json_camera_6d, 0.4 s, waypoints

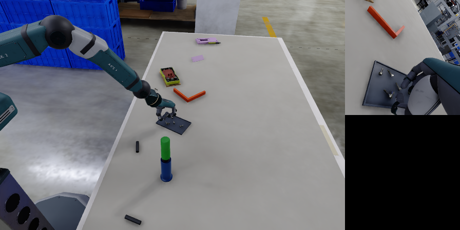R -24 22 1117, 5 82 57, 87 -32 38, 4, tips 18 33 107, 19 61 108, 6 43 75. Base. Camera 1551, 0 -75 -66
{"arm": {"position": [-0.024, 0.022, 1.117], "rotation": [-0.495, -0.477, 0.726, 0.867, -0.322, 0.380], "gripper": 0.004, "thumb": [0.018, 0.033, 0.107], "index": [0.019, 0.061, 0.108], "middle": [0.006, 0.043, 0.075]}, "base": [0.000, 0.000, 0.000]}

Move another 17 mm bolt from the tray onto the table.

{"arm": {"position": [-0.024, 0.046, 1.146], "rotation": [-0.658, -0.285, 0.697, 0.744, -0.388, 0.543], "gripper": 0.004, "thumb": [0.018, 0.033, 0.106], "index": [0.018, 0.061, 0.108], "middle": [0.006, 0.043, 0.075]}, "base": [0.000, 0.000, -0.001]}
